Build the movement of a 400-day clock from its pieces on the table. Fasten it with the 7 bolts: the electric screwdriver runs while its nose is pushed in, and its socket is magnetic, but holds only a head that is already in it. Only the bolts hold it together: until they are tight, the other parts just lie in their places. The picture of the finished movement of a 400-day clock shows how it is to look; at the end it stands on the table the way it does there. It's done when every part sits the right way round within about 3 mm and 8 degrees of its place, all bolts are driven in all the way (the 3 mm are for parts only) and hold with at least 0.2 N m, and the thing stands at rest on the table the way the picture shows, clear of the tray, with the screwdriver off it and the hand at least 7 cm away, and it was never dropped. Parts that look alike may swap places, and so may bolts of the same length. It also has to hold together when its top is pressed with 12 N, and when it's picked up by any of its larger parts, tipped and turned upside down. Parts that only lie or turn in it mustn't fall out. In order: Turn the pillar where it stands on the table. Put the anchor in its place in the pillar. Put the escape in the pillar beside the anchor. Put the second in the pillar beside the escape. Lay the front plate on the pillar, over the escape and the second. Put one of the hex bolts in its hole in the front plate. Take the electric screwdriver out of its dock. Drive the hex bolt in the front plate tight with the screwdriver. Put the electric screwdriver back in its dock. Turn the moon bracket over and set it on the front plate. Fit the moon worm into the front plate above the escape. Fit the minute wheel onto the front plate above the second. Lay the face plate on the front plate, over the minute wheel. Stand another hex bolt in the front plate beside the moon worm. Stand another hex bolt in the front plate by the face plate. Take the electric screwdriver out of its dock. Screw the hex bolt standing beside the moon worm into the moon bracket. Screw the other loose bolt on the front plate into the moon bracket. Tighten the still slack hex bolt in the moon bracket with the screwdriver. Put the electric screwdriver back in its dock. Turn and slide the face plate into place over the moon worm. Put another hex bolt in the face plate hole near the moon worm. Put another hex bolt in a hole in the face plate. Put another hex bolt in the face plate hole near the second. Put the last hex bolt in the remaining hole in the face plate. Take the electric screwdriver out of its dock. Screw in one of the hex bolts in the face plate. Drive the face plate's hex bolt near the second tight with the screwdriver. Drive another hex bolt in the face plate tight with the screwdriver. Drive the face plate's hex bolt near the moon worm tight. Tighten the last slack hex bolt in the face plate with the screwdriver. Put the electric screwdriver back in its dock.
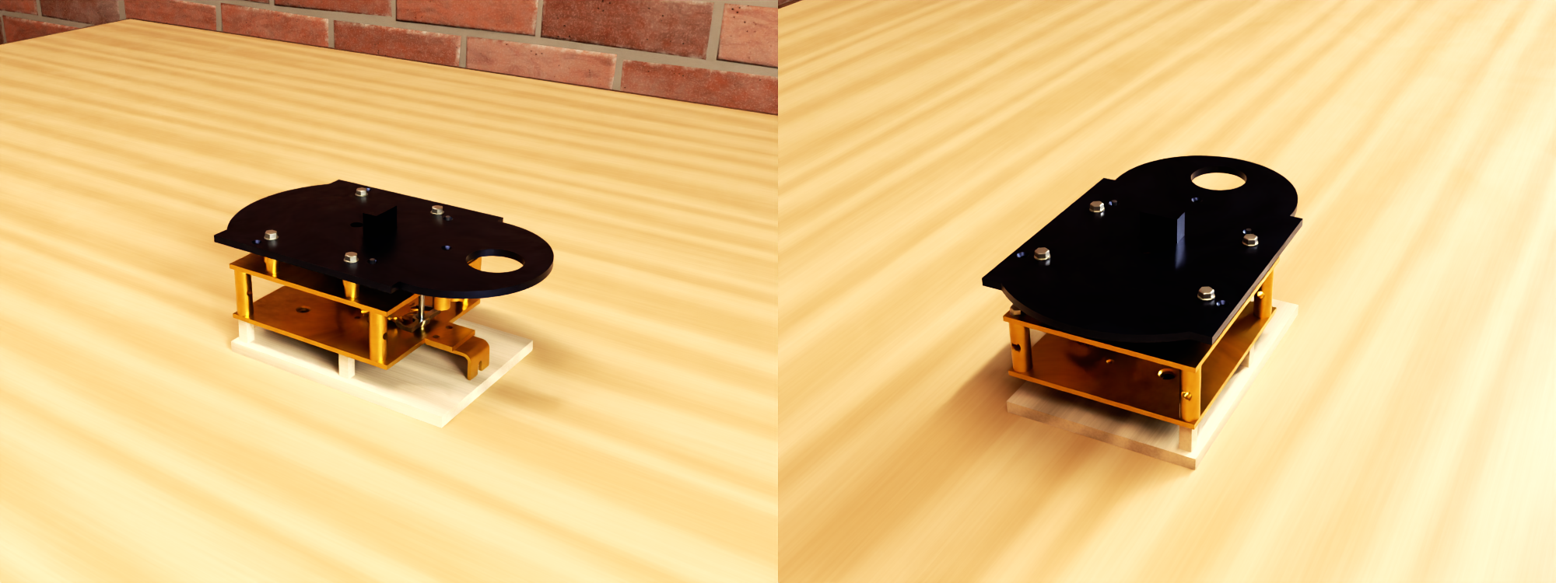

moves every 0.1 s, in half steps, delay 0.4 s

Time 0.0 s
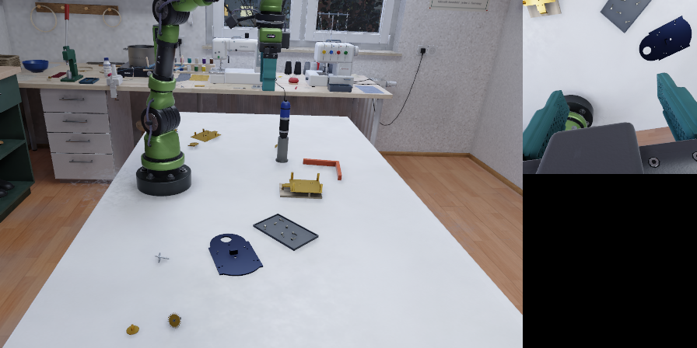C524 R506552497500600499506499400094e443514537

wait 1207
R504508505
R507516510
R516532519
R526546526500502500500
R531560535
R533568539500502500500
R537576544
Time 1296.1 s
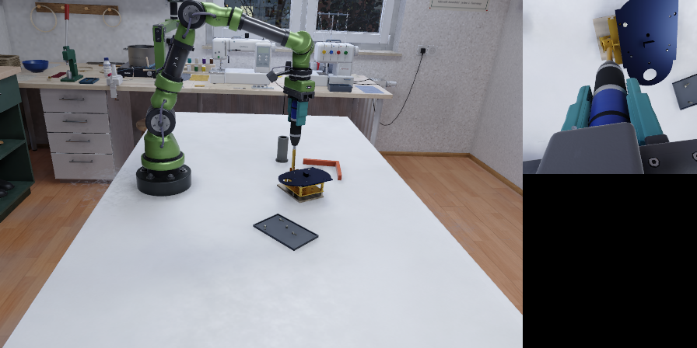C524 R531591550501600499549499413035e455516549

hold
hold
hold
hold
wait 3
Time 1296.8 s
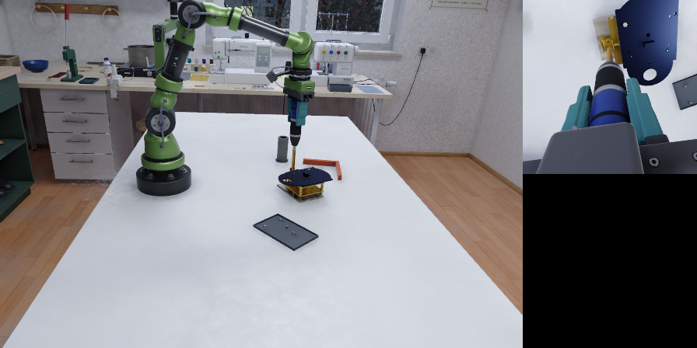C524 R531590550501600499549499413035e455516549

hold
hold
hold
hold
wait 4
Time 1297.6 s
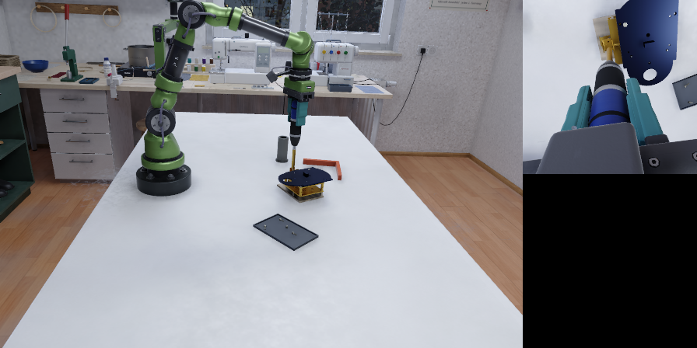C524 R531590550501600499549499413035e455516549

hold
hold
hold
hold
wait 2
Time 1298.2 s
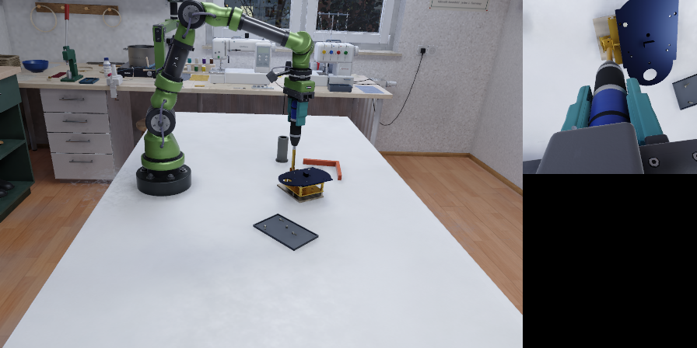C524 R531590550501600499549499413035e455516549

hold
hold
hold
hold
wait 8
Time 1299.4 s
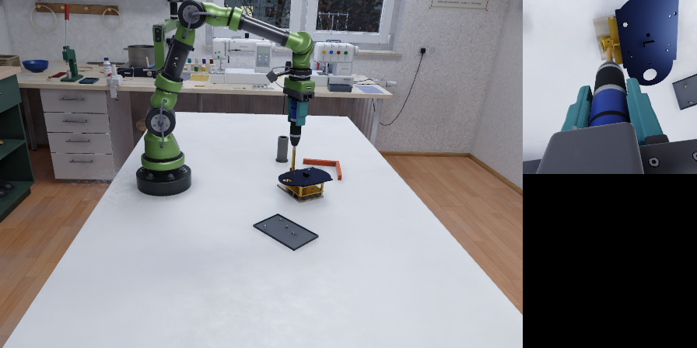C524 R531590550501600499549499413035e455516549

hold
hold
hold
hold
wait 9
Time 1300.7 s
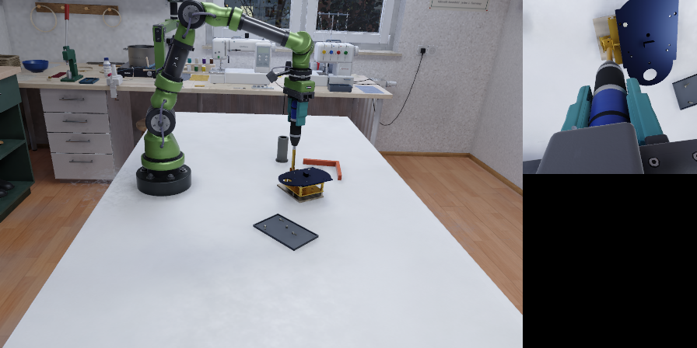C524 R531590550501600499549499413035e455516549

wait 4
R503500500
R504500501502500501500
hold
hold
R501498498
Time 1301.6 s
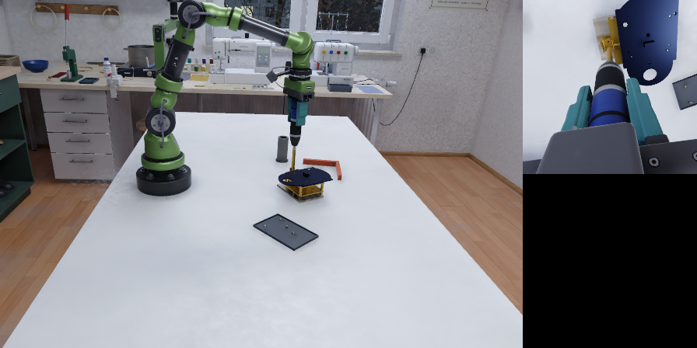C524 R531590550501600499549499413035e455517549

hold
hold
hold
hold
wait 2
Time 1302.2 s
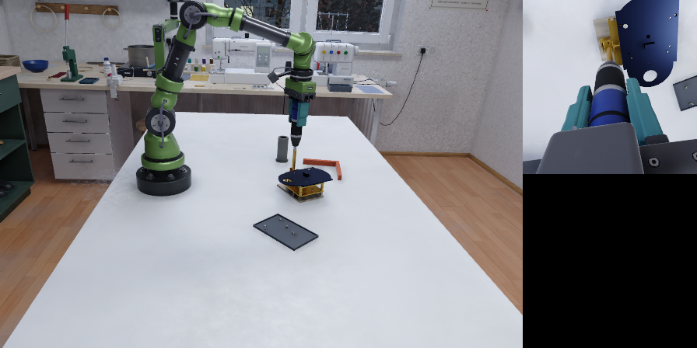C524 R532591550501600500549500413035e456517549

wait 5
R500500500
R500506500
R500508500
R500504500
hold
hold
hold
hold
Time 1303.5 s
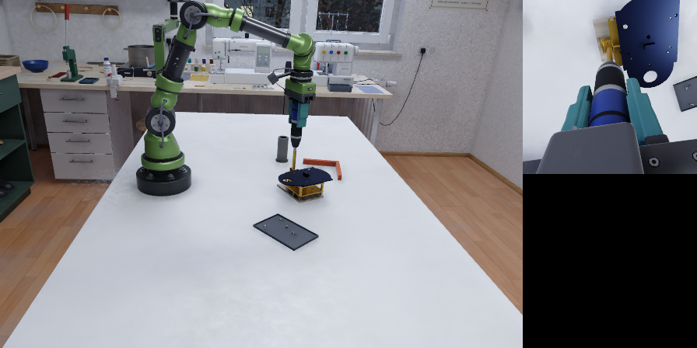C524 R532592550501600500549500413035e456517549

hold
hold
hold
hold
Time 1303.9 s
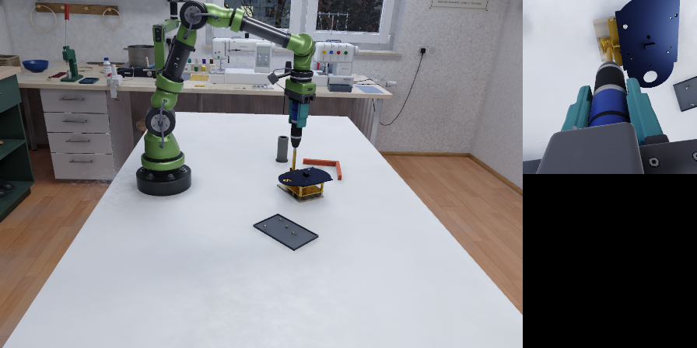C524 R532592550501600500549500413035e456517549

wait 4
R500502500
R500494500
R500488500
R500488500
hold
hold
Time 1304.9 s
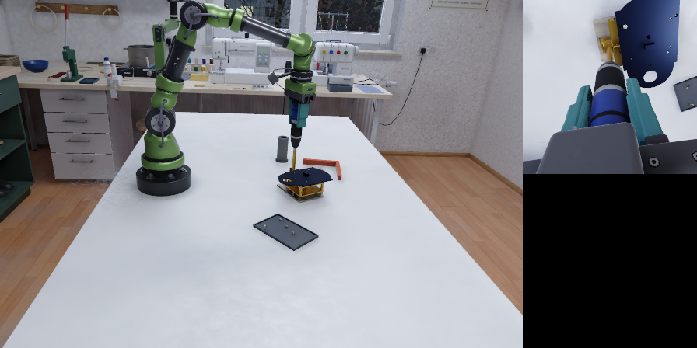C524 R532591550500600500549500413035e456517549

hold
hold
hold
hold
hold
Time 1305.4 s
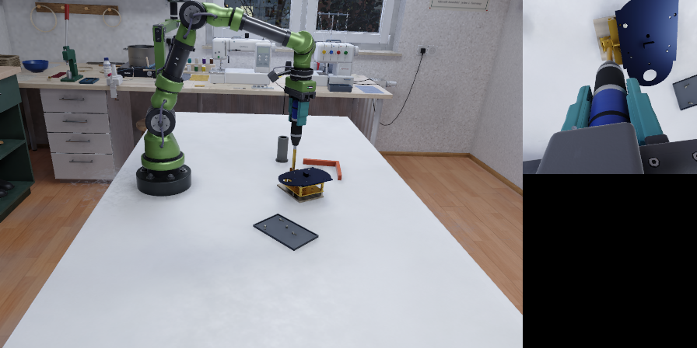C524 R532590550501600500549500413035e456517549

hold
R500500500
R500502500
hold
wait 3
